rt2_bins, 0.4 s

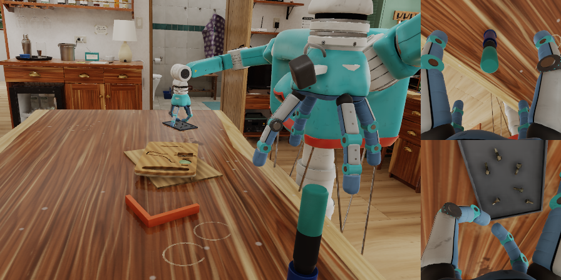R 426 -468 796, -1 -3 -100, -91 41 0, 8, tips 0 -11 111, 96 0 108, 0 10 111, -93 0 111. L 298 596 1032, 0 0 -100, 100 3 0, 126, tips 0 73 123, 73 0 123, 0 -73 123, -73 0 123. Base. Camera 477 953 1166, -12 -95 -30, -99 12 5

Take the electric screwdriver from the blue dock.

0 128 128 128 128 128 128 239 128 128 128 128 128 128 128 128 128 128 128 128 126 128 123 128 128 128 44 128 117 130 113 128 131 128 142 131 142 128 131 128 128 128
